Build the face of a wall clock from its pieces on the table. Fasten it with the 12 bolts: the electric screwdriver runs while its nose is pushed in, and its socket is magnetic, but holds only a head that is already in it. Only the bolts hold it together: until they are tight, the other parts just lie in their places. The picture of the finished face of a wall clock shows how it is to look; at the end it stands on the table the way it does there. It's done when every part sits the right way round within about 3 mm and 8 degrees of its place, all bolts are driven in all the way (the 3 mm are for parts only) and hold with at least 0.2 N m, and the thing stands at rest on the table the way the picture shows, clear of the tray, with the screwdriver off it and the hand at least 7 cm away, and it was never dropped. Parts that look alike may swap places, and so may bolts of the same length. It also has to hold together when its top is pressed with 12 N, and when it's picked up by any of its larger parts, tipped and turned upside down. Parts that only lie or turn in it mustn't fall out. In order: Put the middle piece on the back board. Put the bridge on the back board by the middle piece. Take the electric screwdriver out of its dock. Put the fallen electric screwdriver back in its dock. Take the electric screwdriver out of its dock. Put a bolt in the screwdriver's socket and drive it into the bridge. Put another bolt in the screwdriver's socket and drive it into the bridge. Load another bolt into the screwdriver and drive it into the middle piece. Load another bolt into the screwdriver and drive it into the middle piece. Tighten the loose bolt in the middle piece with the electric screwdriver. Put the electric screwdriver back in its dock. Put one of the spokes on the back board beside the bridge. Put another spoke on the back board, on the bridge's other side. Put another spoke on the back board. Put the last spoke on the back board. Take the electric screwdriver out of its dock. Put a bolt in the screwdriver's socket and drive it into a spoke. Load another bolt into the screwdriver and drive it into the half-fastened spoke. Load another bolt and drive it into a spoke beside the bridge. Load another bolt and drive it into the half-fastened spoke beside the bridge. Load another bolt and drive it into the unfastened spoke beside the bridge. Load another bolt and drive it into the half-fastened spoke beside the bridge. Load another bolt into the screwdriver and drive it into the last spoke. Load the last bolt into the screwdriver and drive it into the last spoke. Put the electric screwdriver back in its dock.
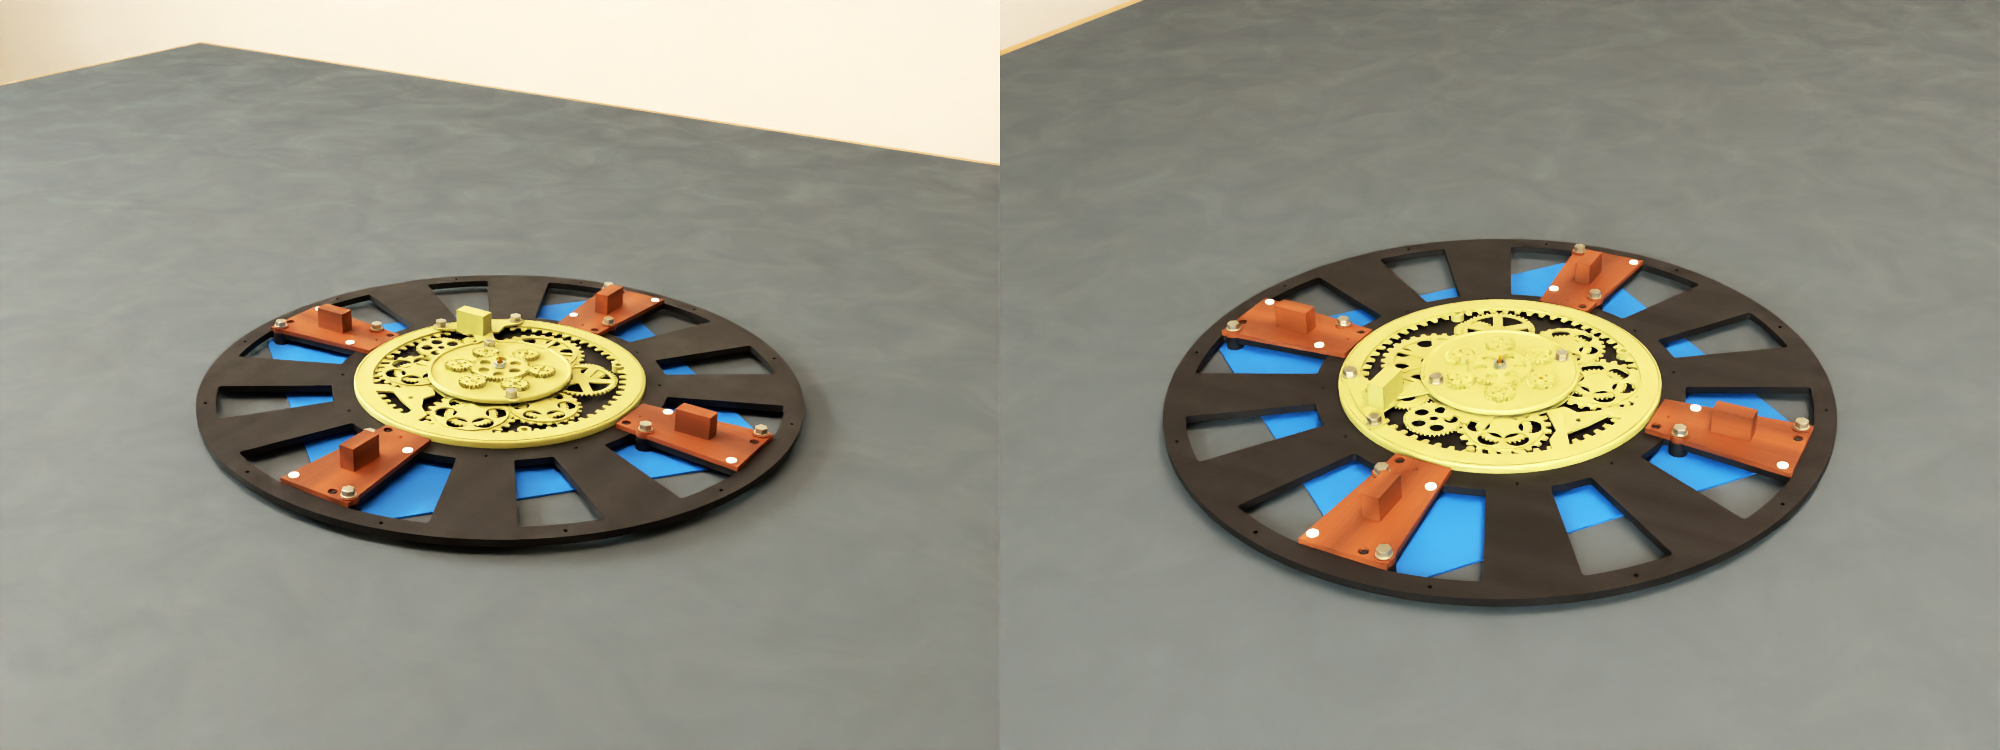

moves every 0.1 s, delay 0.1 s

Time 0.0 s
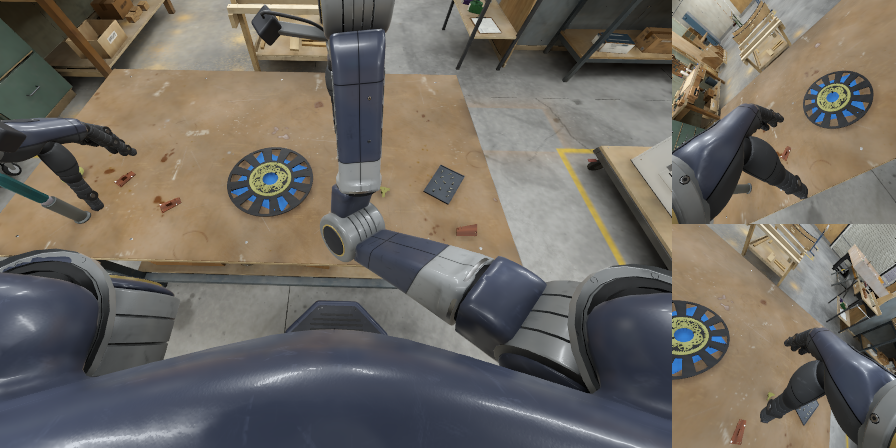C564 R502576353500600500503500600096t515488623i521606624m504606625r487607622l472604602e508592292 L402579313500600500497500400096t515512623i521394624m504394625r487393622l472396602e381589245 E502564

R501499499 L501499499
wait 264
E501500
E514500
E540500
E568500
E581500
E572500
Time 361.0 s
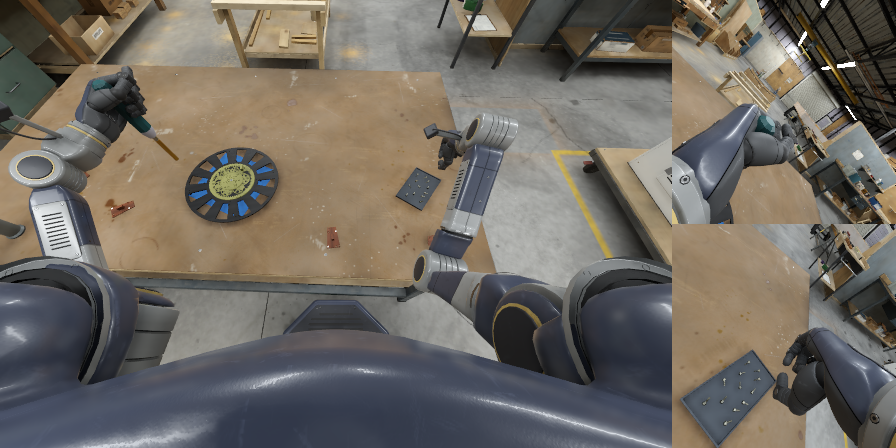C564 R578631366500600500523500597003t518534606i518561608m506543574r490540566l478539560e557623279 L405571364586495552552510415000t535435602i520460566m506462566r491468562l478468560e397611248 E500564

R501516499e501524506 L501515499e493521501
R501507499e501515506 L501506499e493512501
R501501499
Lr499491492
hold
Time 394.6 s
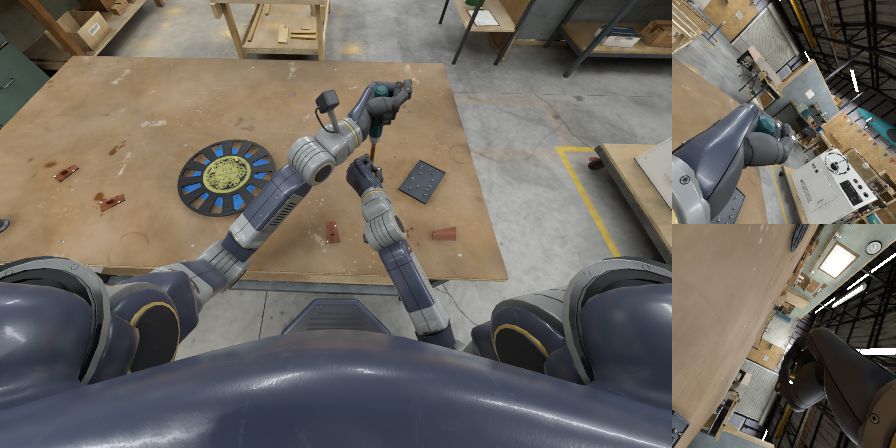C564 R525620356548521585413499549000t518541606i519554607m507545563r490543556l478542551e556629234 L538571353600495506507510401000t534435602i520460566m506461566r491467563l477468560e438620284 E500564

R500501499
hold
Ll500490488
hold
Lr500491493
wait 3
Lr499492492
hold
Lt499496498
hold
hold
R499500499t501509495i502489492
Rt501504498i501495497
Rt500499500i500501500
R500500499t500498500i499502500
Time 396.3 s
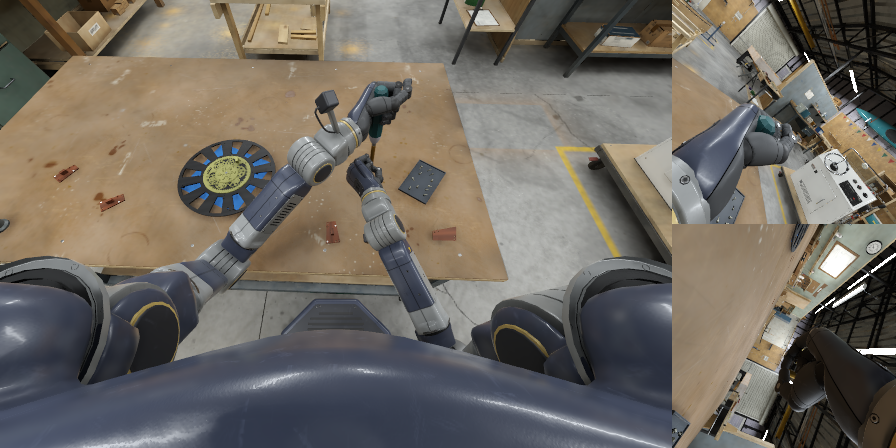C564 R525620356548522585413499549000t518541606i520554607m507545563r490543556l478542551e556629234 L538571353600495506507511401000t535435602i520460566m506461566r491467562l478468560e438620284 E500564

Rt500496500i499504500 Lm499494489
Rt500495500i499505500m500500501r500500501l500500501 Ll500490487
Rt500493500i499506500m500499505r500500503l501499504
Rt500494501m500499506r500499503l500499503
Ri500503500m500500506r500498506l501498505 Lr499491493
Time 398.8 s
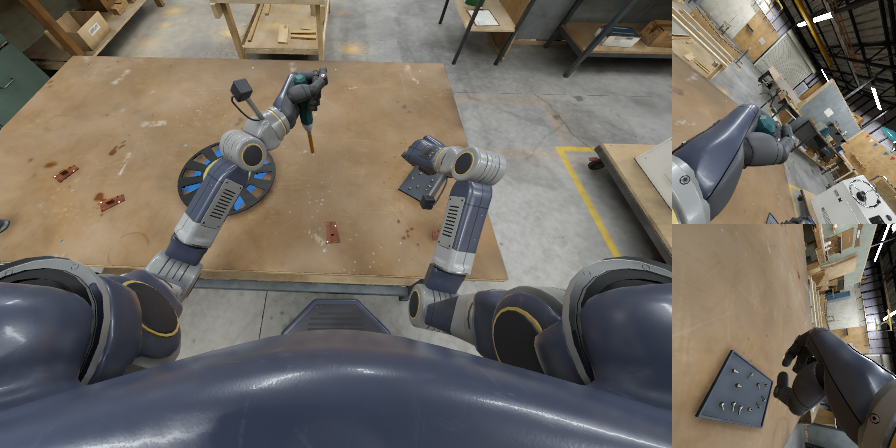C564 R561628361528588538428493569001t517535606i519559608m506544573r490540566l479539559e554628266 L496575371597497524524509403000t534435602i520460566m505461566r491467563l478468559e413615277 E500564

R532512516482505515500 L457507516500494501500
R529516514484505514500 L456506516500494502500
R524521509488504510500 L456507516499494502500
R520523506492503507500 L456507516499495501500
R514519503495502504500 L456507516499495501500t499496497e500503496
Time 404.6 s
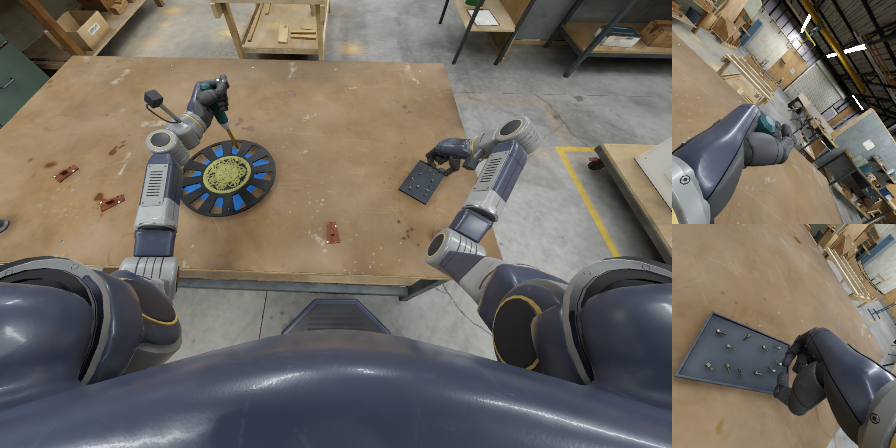C564 R581643369500600500437500578002t517535606i519559608m506544574r490540566l479539559e564617288 L433594399587501549549508413000t534435602i520460566m506461566r491467563l478468560e408613274 E500564

L500500499r499492493
L500502498
L500503498
L500503499
L501503499
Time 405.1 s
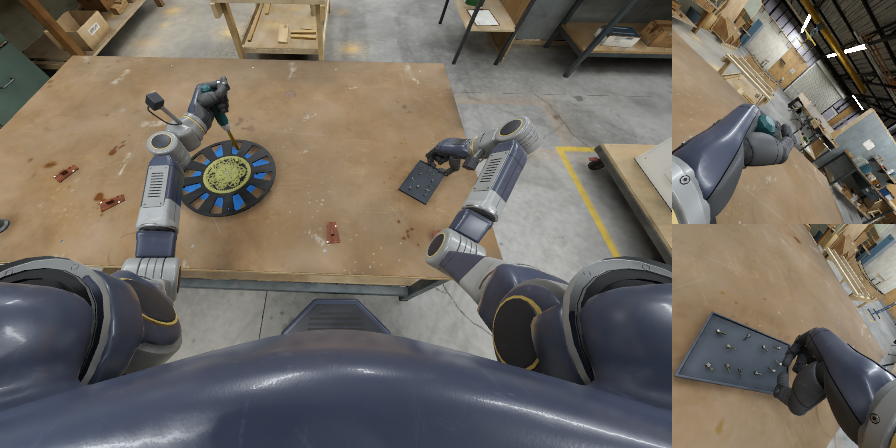C564 R581643369500600500437500578002t517535606i519559608m506544574r490540566l479539559e564617288 L433596398587501549549508413000t534435602i520460566m506461566r491467563l478468560e408613274 E500564

L501503498
L500499499l499490489
Lr498492493
L500498499
Lt500497498
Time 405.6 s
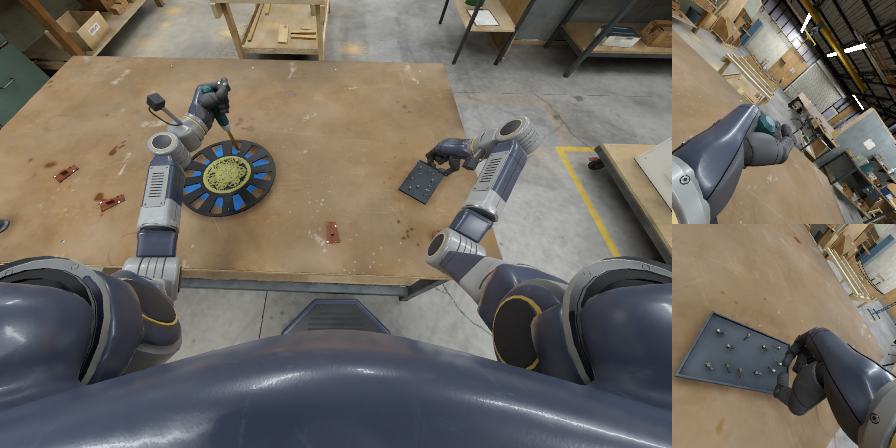C564 R581643369500600500437500578002t517535606i519559608m506544574r490540566l479539559e564617288 L433596399587501549549508413000t534435602i521460566m506461566r490467563l478468559e409613274 E500564

hold
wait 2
Lr499491493
Ll500490489
Lr500491493
L500499499
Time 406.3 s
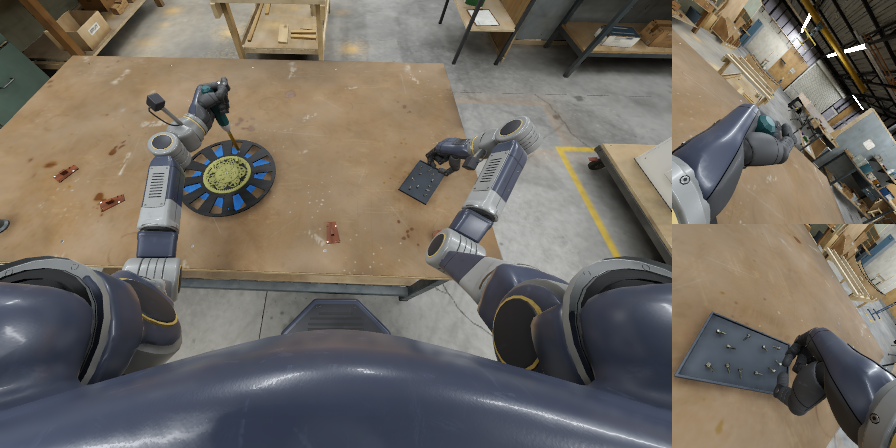C564 R581643369500600500437500578002t517535606i519559608m506544574r490540566l479539559e564617288 L433596398587501549549508413000t535435602i521460566m506461566r490467563l478468559e409613274 E500564

hold
L501497499
L501495499
L499492496
L497490492
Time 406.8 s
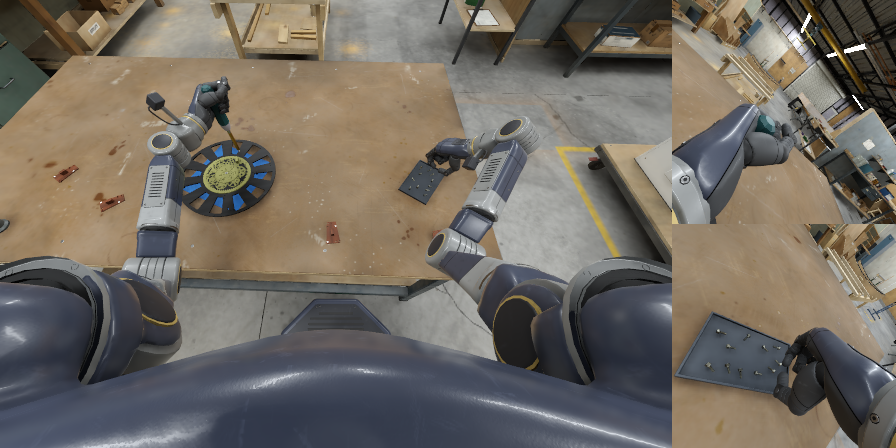C564 R581643369500600500437500578002t517535606i519559608m506544574r490540566l479539559e564617288 L433595398587501549549508413000t535435602i521460566m506461566r491467563l478468560e408613274 E500564

L496491488499500500500t499497499
L495495485i500494490
L495499486
L497502491
L499502496r498492492
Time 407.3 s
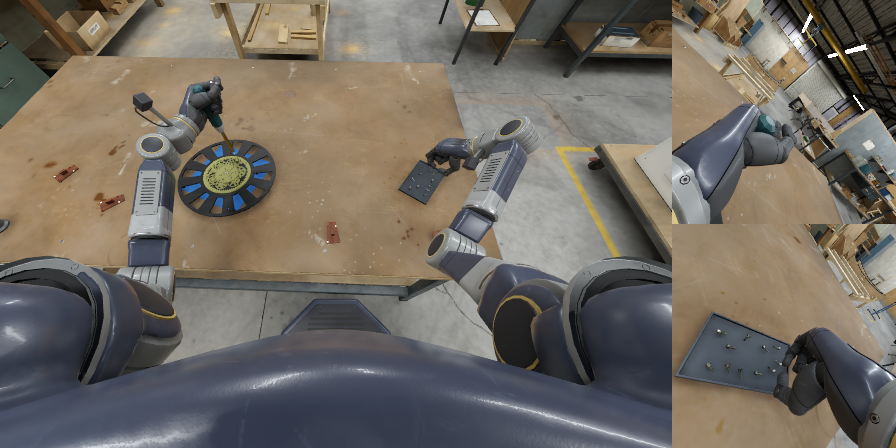C564 R581643369500600500437500578002t517535606i519559608m506544574r490540566l479539559e564617288 L430593393587501550549507413000t535435603i520460566m506461566r491467563l478468560e407614269 E500564

hold
Lt499497497
hold
Lr499491493
Lt499497498
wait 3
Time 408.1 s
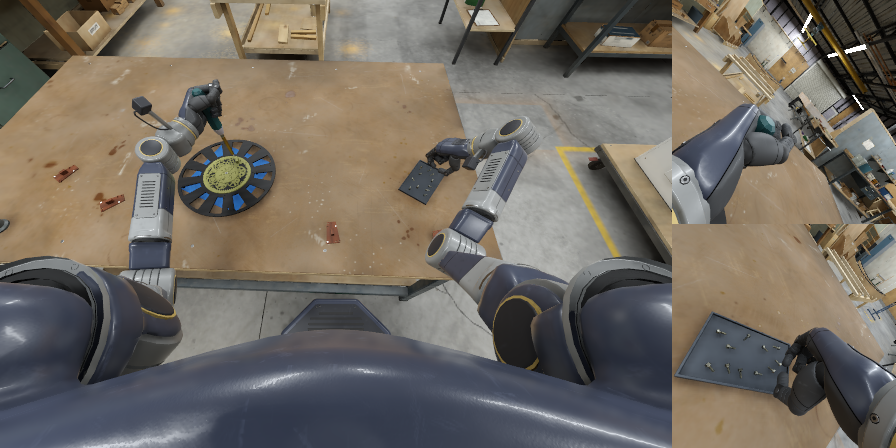C564 R581643369500600500437500578002t517535606i519559608m506544574r490540566l479539559e564617288 L430594392587501549549507413000t535434601i520460566m505461566r490467562l478468559e407615269 E500564

hold
Li501494489
hold
Lr500491493
hold
Lt499497499m499495489
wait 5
Lr498492493
Lt499497497
hold
L502499498
L503499498t499497498m500495489
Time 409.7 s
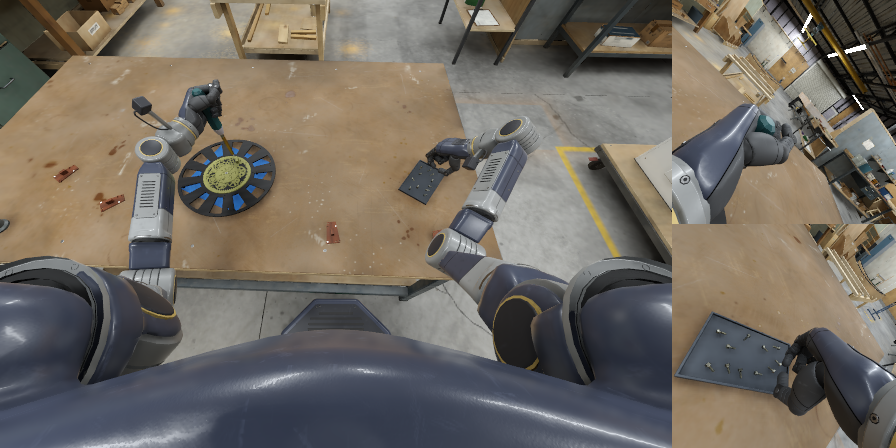C564 R581643369500600500437500578002t517535606i519559608m506544574r490540566l479539559e564617288 L430594392587501549549507413000t534435601i520460566m505461566r490467563l478468559e407615269 E500564

L504499498l499490490
L504499498
L503499498r500491493
L502500498
L501501498
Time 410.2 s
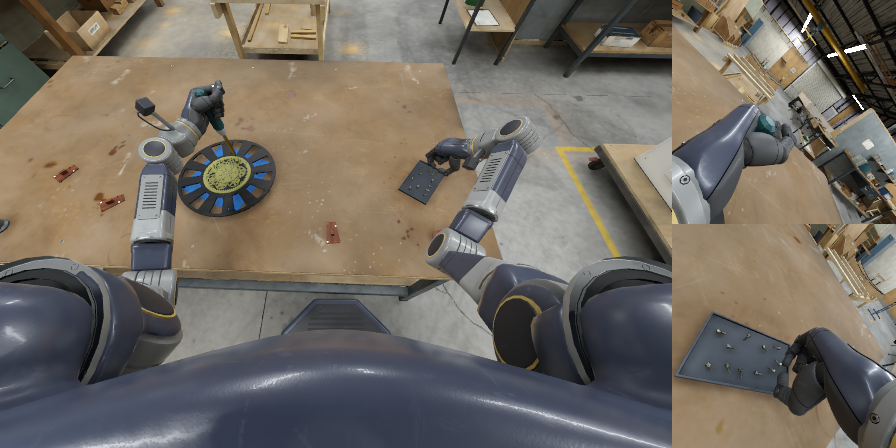C564 R581643369500600500437500578002t517535606i519559608m506544574r490540566l479539559e564617288 L432594392587501549549507413000t534435601i520460566m505461566r491467563l478468560e408615268 E500564

L500502499l500490489
L500503499
L500504499
L501503499t499497499
L501501499
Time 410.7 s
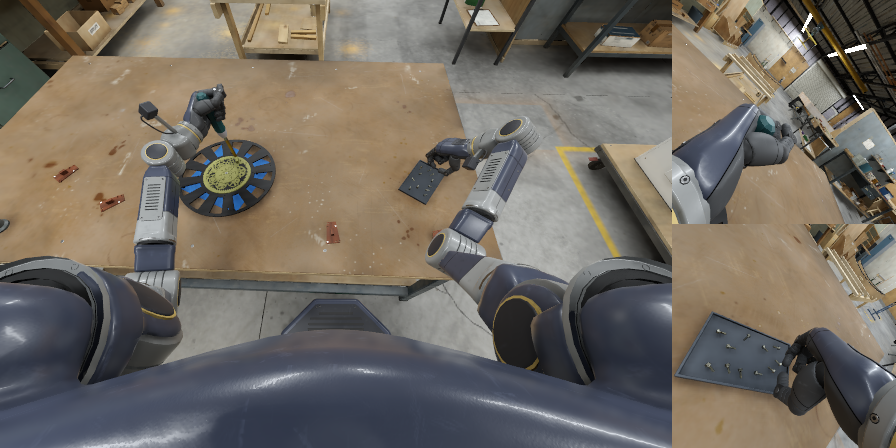C564 R581643369500600500437500578002t517535606i519559608m506544574r490540566l479539559e564617288 L431596392587501549549507413000t534435602i520460566m505461566r491467563l478468560e409616268 E500564

Lr499492493
hold
hold
Lm500495489
Lt499497497
hold
Lr498492493
hold
hold
hold
hold
hold
Lt499497499r499491493
hold
Lr500491493
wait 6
Lt499497497i501494490
L500502499
L500505499
L500507499t499497498
L500508499r498492492
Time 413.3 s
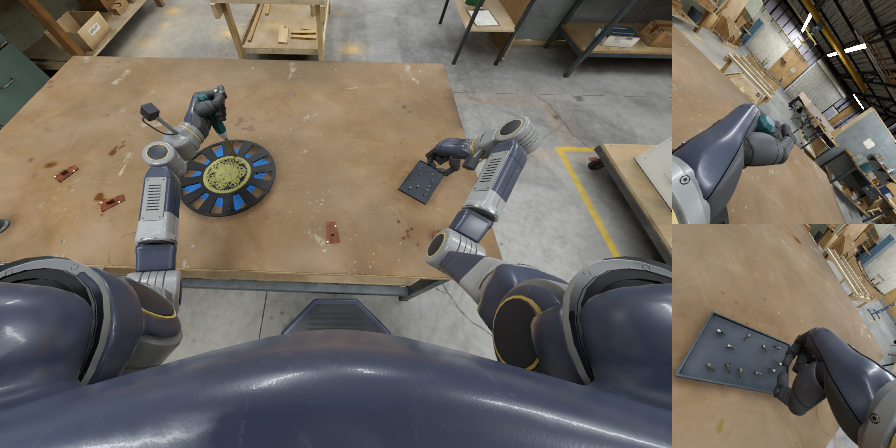C564 R581643369500600500437499578002t517535606i519559608m506544574r490540566l479539559e564617289 L432597392587501549549507413000t534434601i521460566m505461566r491467563l478468560e409616268 E500564

hold
L499506500
Lt499497499
hold
Lr499491493
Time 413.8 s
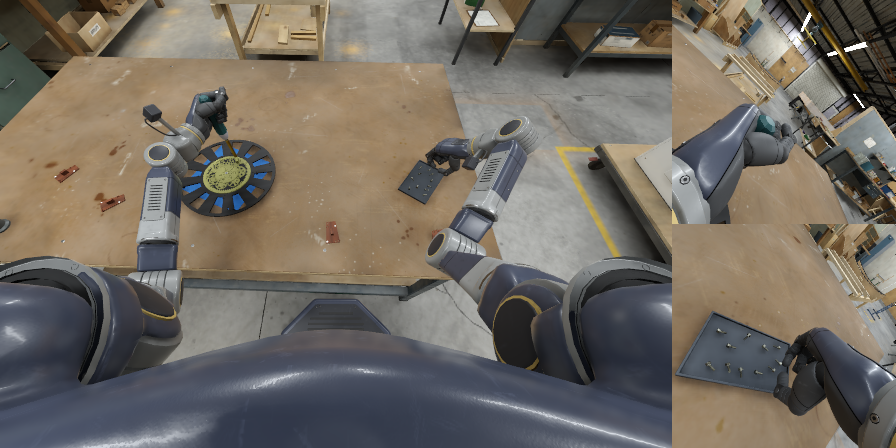C564 R581643369500600501437499578002t517535606i519559608m506544574r490540566l479539559e564617289 L432598392587502549549508413000t534435602i521460566m506461566r490467562l478468560e409616269 E500564

hold
hold
hold
hold
hold
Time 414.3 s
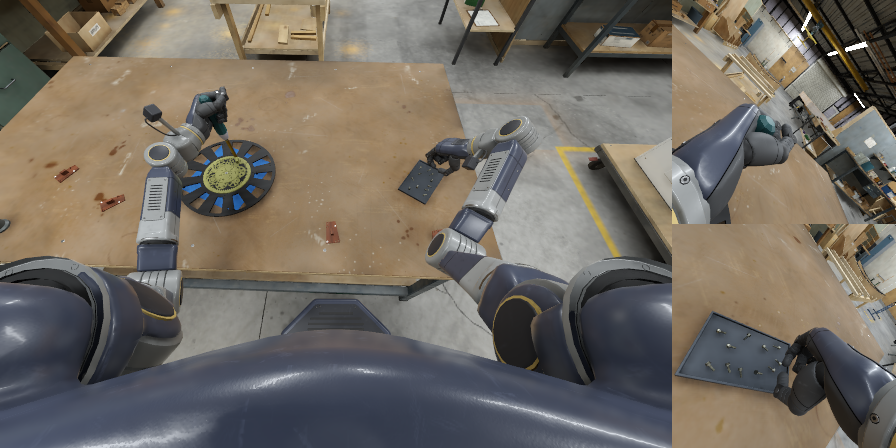C564 R581643369500600500437499578002t517535606i519559608m506544574r490540566l479539559e564617289 L432598392587502549549508413000t535435602i521460566m506461566r491467563l478468560e409616269 E500564

hold
hold
L499503499t499497497
L499501499
L499499499
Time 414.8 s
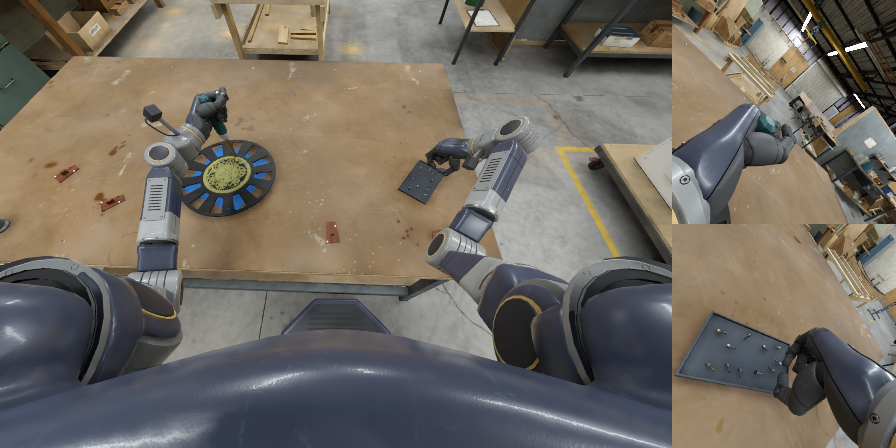C564 R581643369500600500437499578002t517535606i519559608m506544574r490540566l479539559e564617289 L432598392587502549549508413000t535435602i521460566m506461566r491467562l478468560e409616269 E500564

L499498499l499491488
hold
L499500498i500494489
Lt499497499
Ll500490489
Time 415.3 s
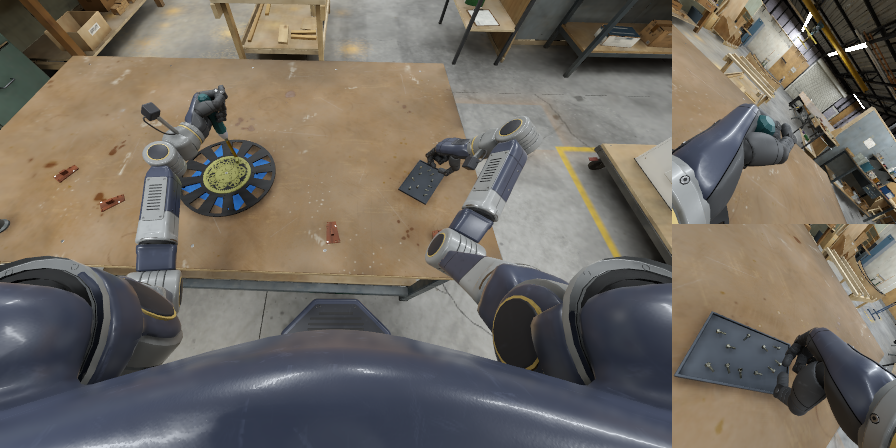C564 R581643369500600500437500578002t517535606i519559608m506544574r490540566l479539559e564617289 L432597392587502549549507413000t534434601i520460566m506461566r491467562l478468559e409616268 E500564

hold
hold
Ll500491489
hold
Ll501492490
Lr500491493
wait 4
Lr499491493
hold
hold
hold
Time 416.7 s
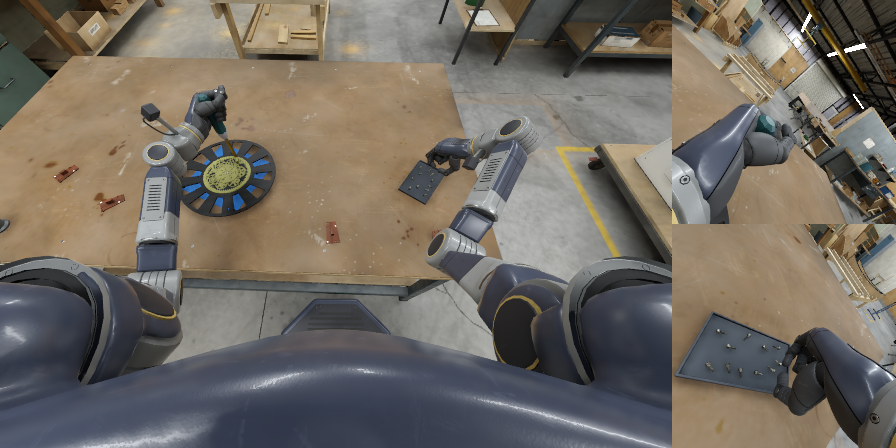C564 R581643369500600500437500578002t517535606i519559608m506544574r490540566l479539559e564617289 L432597392587501549549508413000t535435602i520460566m505461566r490467563l478468559e409616268 E500564

Li501494490r498492493l500492490
hold
Lt500497497
hold
hold
L500500499
L500499499
hold
Lt499498499
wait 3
Lr500491493
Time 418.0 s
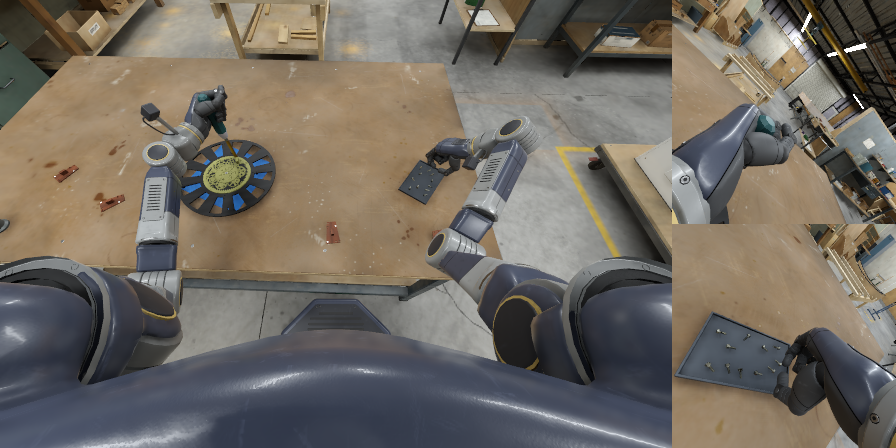C564 R581643369500600500437500578002t517535606i519559608m506544574r490540566l479539559e564617289 L432597392587501549549507413000t535435601i520460566m505461566r490467562l478468559e409616268 E500564

hold
L500499499
Le497498500
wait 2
Lt499498499
Li501494489r499491493
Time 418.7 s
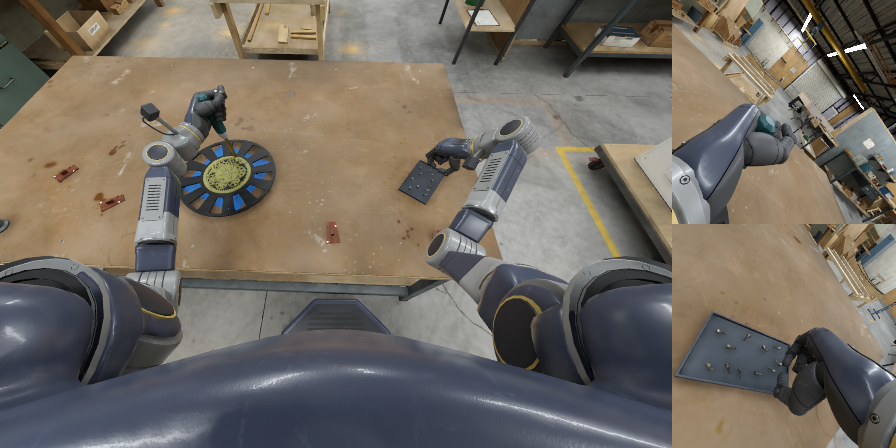C564 R581643369500600500437500578002t517535606i519559608m506544574r490540566l479539559e564617288 L432597392587501549549507413000t535435602i521460566m505461566r491467563l478468559e409616268 E500564

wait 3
Lr498491493
hold
hold
Lt499497499l501491491
hold
Li500494489
hold
Ll500492490
L500498499
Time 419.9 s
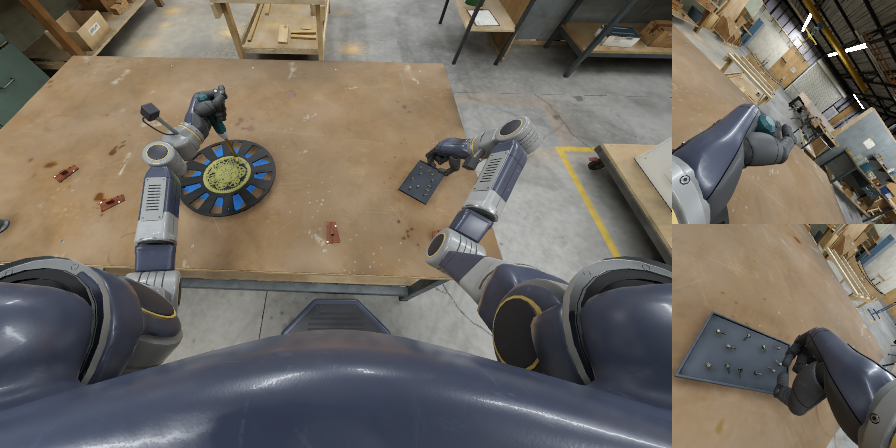C564 R581643369500600500437500578002t517535606i519559608m506544574r490540566l479539559e564617289 L432597392587501549549507413000t535435603i520460566m505461566r490467563l478468560e409616268 E500564

L500495499
L500493499r499492493
L501490498t499497497
L501492498
hold
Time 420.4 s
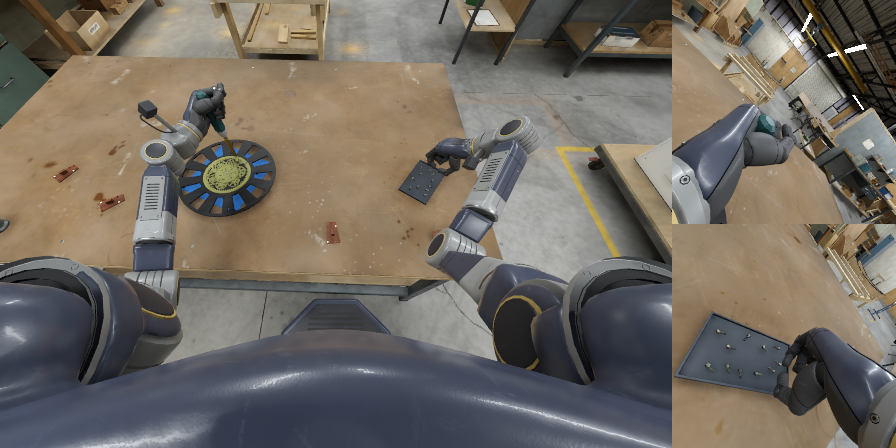C564 R581643369500600500437500578002t517535606i519559608m506544574r490540566l479539559e564617288 L432595391587501549549507413000t535435602i520460566m505461566r490467563l478468560e408616268 E500564

Lr500491493l500492490
hold
hold
L500498499i501494489
hold
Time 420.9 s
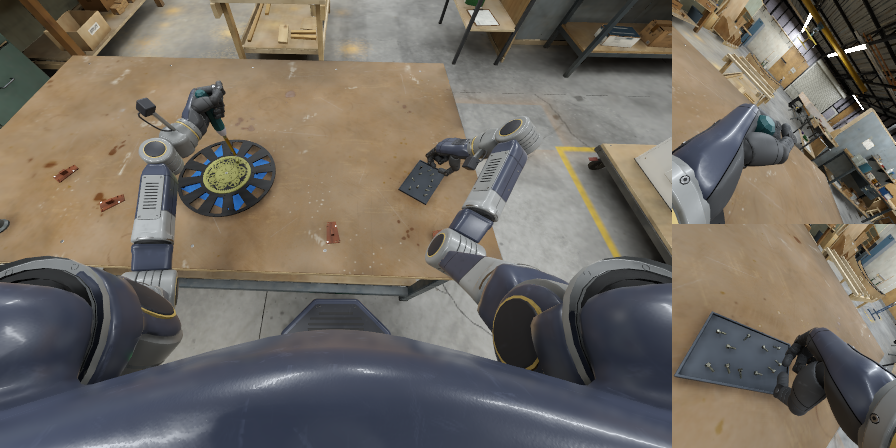C564 R581643369500600500437500578002t517535606i519559608m506544574r490540566l479539559e564617288 L432594392587501549549507413000t534435601i520460566m505461566r491467563l478468560e408615268 E500564

hold
Lt499497499m499494489
hold
hold
hold
Lr499492492
hold
hold
hold
Lr498492493
Lt499497497m500494489
hold
Lr499491493
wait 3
Lt499497499
L500500499
hold
L500501498r500491493
L500502498l500492489
L500503499
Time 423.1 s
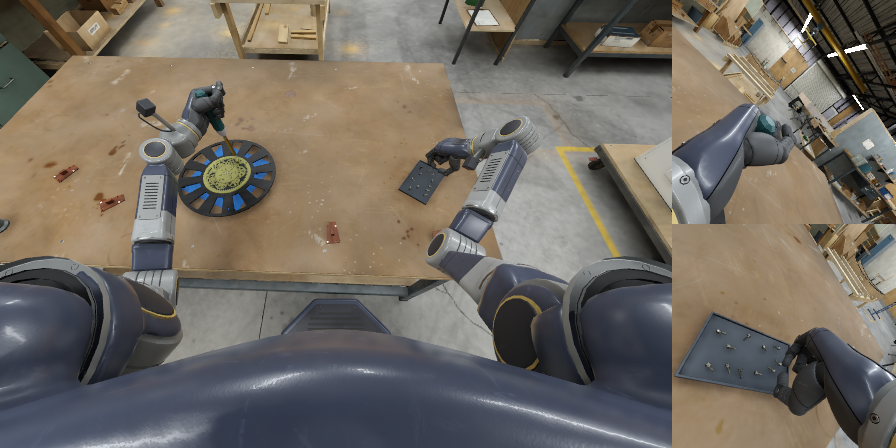C564 R581643369500600500437500578002t517535606i519559608m506544574r490540566l479539559e564617288 L432595392587501549549507413000t534435602i520460566m505461566r491467562l478468560e408615268 E500564

L501503499
L501502499m500494489
L501501499
hold
L500498499
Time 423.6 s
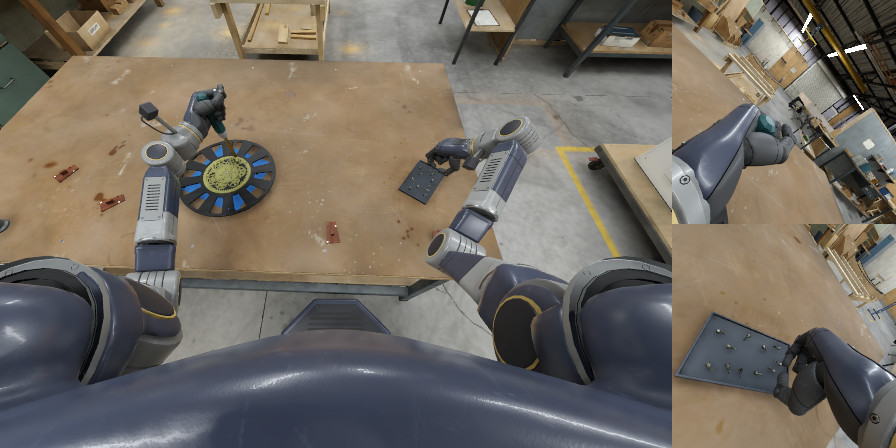C564 R581643369500600500437500578002t517535606i519559608m506544574r490540566l479539559e564617289 L431596392587501549549507413000t534435602i520460566m505461566r491467562l478468559e409616268 E500564

Lr498491493
Lt499497497l501491490
hold
hold
hold
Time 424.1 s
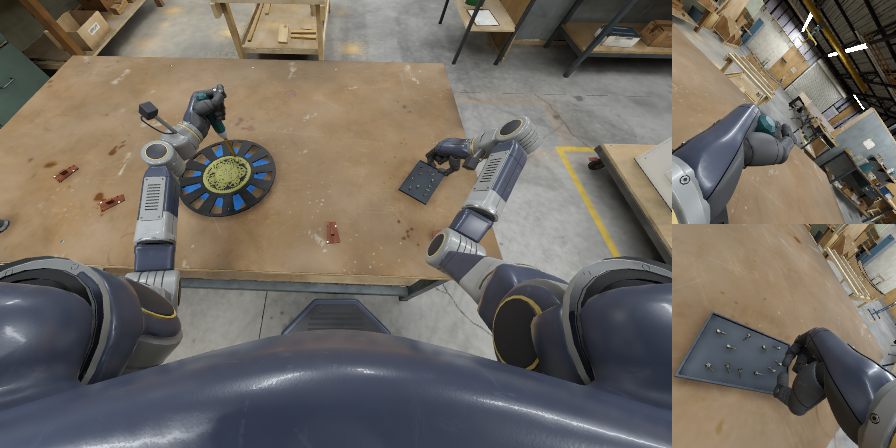C564 R581643369500600500437500578002t517535606i519559608m506544574r490540566l479539559e564617288 L431596392587501549549507413000t534434601i520460566m505461566r490467563l478468559e409616268 E500564

hold
Lt499497499
hold
Lr499491493
Lt499497498
hold
Ll500492490
hold
hold
hold
Lr500491493
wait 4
Lr499492493
hold
L501499499
L501502499
L500505499l500491491
L500506499
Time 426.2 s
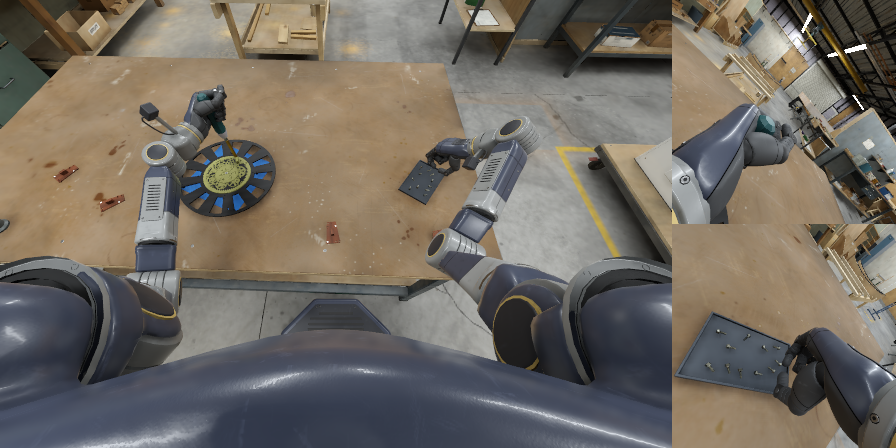C564 R581643369500600500437500578002t517535606i519559608m506544574r490540566l479539559e564617288 L431597392587501549549507413000t534435602i520460566m505461566r491467562l478468559e409616268 E500564

L501507499r498492493
hold
hold
Ll500492490
L499504499
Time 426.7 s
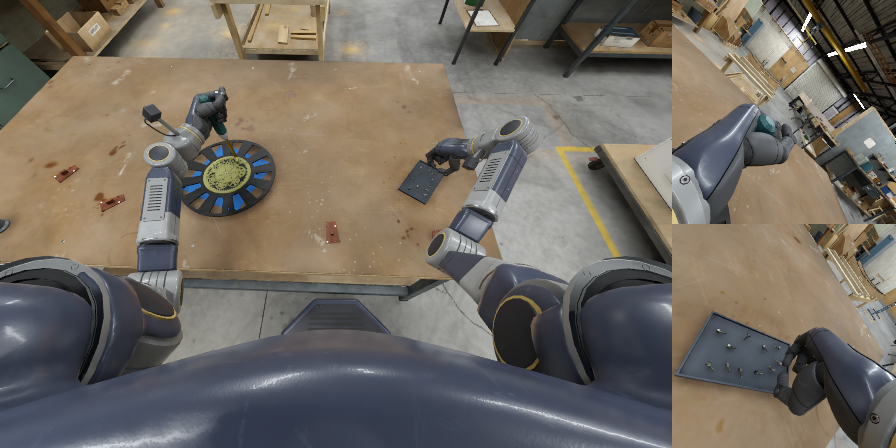C564 R581643369500600500437499578002t517535606i519559608m506544574r490540566l479539559e564617289 L432598392587502549549508413000t534435602i520460566m505461566r490467562l478468560e409616268 E500564

hold
hold
Lr499491493
hold
hold
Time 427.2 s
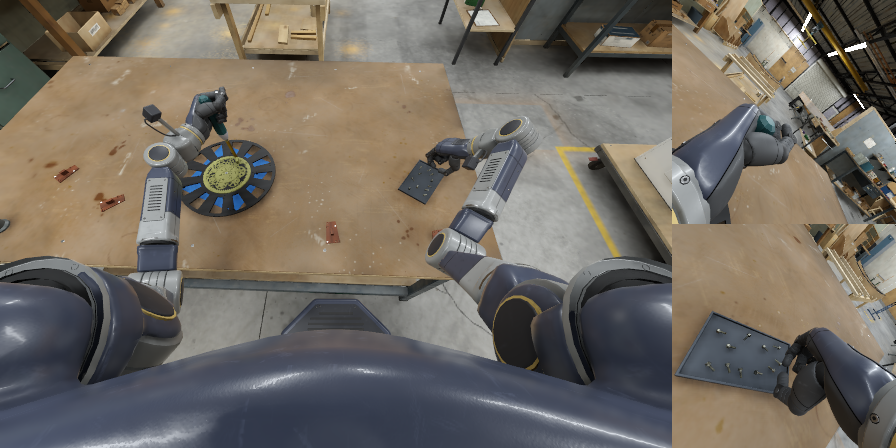C564 R581643369500600500437499578002t517535606i519559608m506544574r490540566l479539559e564617289 L432598392587502549549508413000t534435602i520460566m505461566r490467563l478468560e409617268 E500564

hold
hold
hold
L499502499r500491493
L499499499
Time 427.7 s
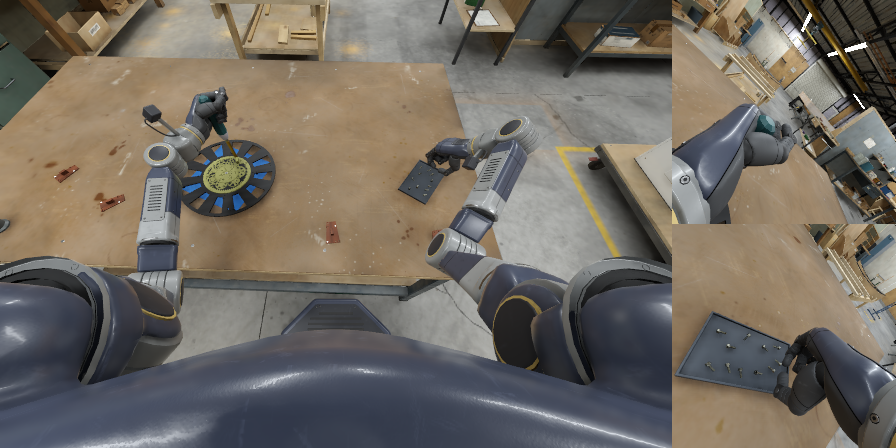C564 R581643369500600500437499578002t517535606i519559608m506544574r490540566l479539559e564617289 L432598392587502549549508413000t534435602i520460566m505461566r491467563l478468560e409617268 E500564

L499498499
L499497499
hold
L500497498r499492493
hold
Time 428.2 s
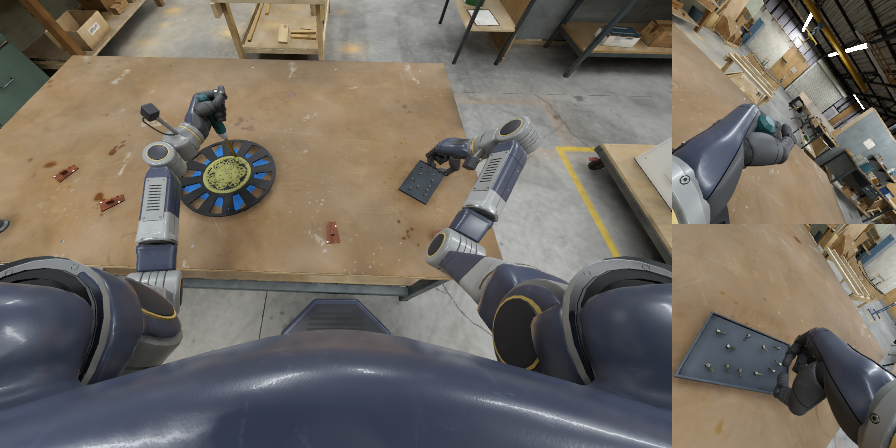C564 R581643369500600500437500578002t517535606i519559608m506544574r490540566l479539559e564617288 L432597392587501549549507413000t534435602i520460566m505461566r491467563l478468560e409616268 E500564

hold
hold
Lr499492493
Lt499497497
hold
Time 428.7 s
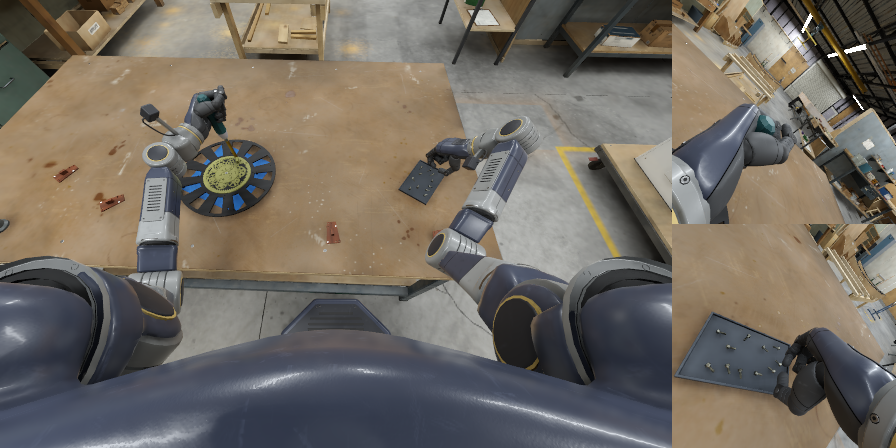C564 R581643369500600500437500578002t517535606i519559608m506544574r490540566l479539559e564617288 L432597391587501549549507413000t534435602i520460566m505461566r491467562l478468560e410617268 E500564

hold
hold
hold
Lt500498499
Lr498492493
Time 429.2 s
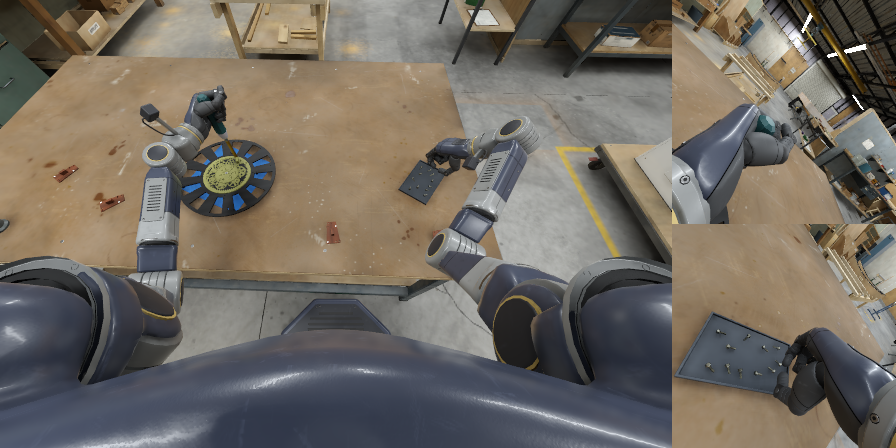C564 R581643369500600500437500578002t517535606i519559608m506544574r490540566l479539559e564617288 L432597391587501549549507413000t534434601i520460566m505461566r491467562l478468560e410617268 E500564

Ll501492490
hold
hold
hold
Lr499491493
Lt499498499
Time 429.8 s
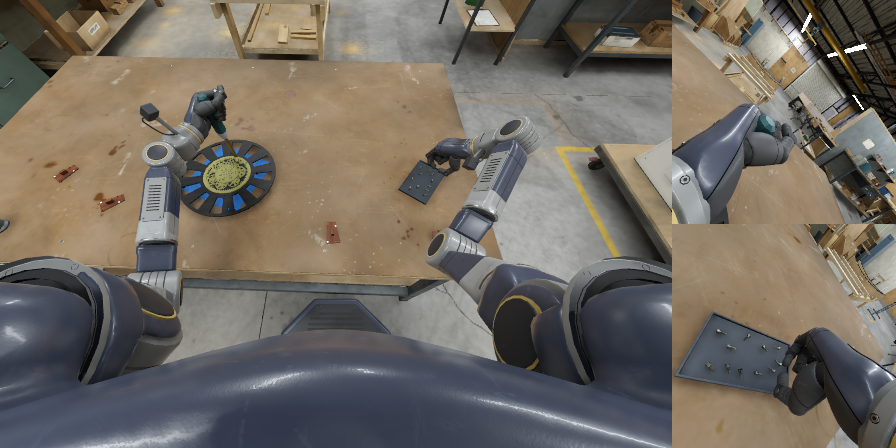C564 R581643369500600500437500578002t517535606i519559608m506544574r490540566l479539559e564617288 L432597391587501549549507413000t535435601i520460566m505461566r490467562l478468560e409616268 E500564

hold
Lr500491493
hold
Ll500492490
hold
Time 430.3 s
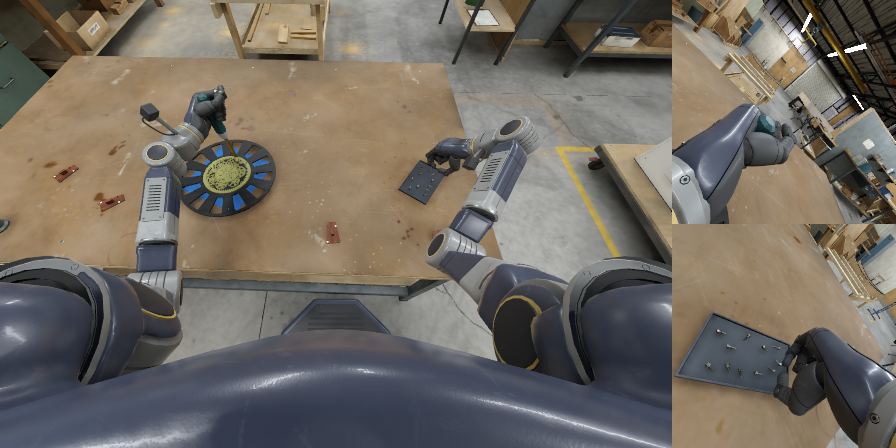C564 R581643369500600500437500578002t517535606i519559608m506544574r490540566l479539559e564617288 L432597391587501549549507413000t535435602i520460566m505461566r491467563l478468560e409616268 E500564

hold
hold
hold
Lr499492493
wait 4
Lt499497499r498492493
hold
hold
hold
Lm500495488
Lr499491493
hold
hold
Lr500491493
hold
hold
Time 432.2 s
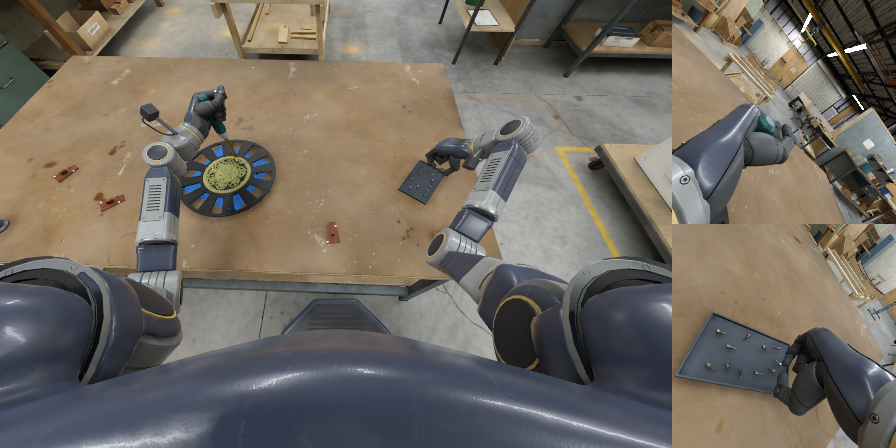C564 R581643369500600500437500578002t517535606i519559608m506544574r490540566l479539559e564617288 L432597391587501549549507413000t535435602i520460566m506461566r491467562l478468560e409616268 E500564

Lt499497497
hold
hold
Lm499495489
hold
Lr499492493
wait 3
Lt499497499m500494489
L500497499
L500495499r498491493
L501493499t499497498
